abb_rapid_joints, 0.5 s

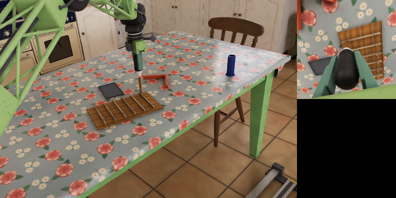R joints 5 57 60 0 62 44, 1092 -93 156, 1 -1 -100, -76 -66 0, 36. Torso joints 609. Base. Camera 28 -458 633, 83 26 -50, 25 -96 -7
MoveAbsJ [5.0,56.9,60.5,-0.4,61.7,44.3], vmax, fine, tool0;
g_MoveTo 36.0;
Set_torso [609.1];
Set_base [0.0,0.0,0.0];

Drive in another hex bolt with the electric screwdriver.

MoveAbsJ [5.0,57.2,60.7,-0.5,61.4,44.3], vmax, fine, tool0;
g_MoveTo 0.0;
